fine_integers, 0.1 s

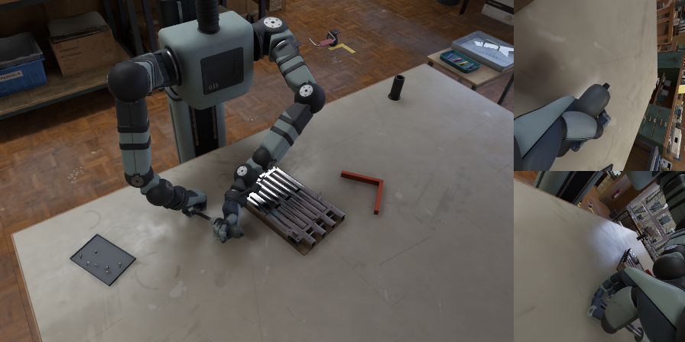R 375 -247 -2, 6 3 -100, -27 96 1, 0, tips 15 33 90, 16 44 91, 5 37 54, -9 36 48. L 522 -260 63, 30 -93 20, -45 5 89, 0, tips 31 -54 86, 16 -28 62, 4 -27 61, -8 -24 57. Base. Camera 1101 -506 939, -59 38 -71, 54 84 1
37501,-24654,-245,-4129,30470,260,0,1472,3316,8991,1627,4394,9117,512,3740,5351,-870,3568,4780,52247,-26010,6279,13896,-823,6212,0,3057,-5424,8566,1617,-2819,6199,449,-2726,6118,-778,-2401,5741,0,0,0

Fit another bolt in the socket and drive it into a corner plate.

37500,-24737,-350,-4094,30465,231,0,1509,3714,8801,1625,4008,8848,509,3694,5373,-868,3571,4772,51512,-26224,6073,13945,-830,6173,0,2805,-6296,7994,1799,-3720,4499,503,-3730,4721,-847,-3514,4299,-6,5,3
